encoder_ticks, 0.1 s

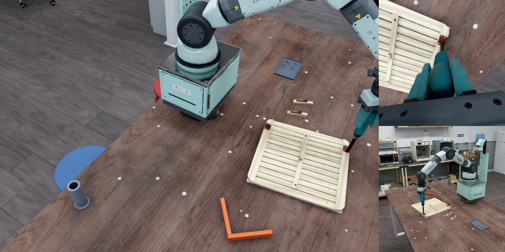R joints -16 53 -12 77 12 52 49, 582 55 175, 0 -1 -100, 75 66 -1, 34. Camera 485 -837 903, -37 57 -73, 84 54 0
1870,2652,1907,2919,2188,2636,2609,34

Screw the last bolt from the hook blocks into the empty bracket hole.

1869,2657,1907,2925,2188,2622,2609,0
